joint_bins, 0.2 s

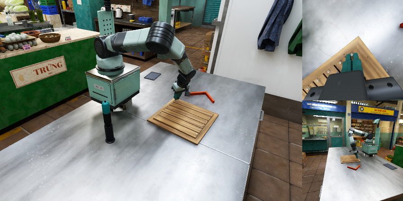R joints 14 70 52 113 -57 40 -78, 327 202 59, -28 20 -94, 53 85 2, 6. Camera 711 -725 649, -45 72 -53, 84 54 2

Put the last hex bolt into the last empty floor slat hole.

126 131 125 127 126 126 128 0
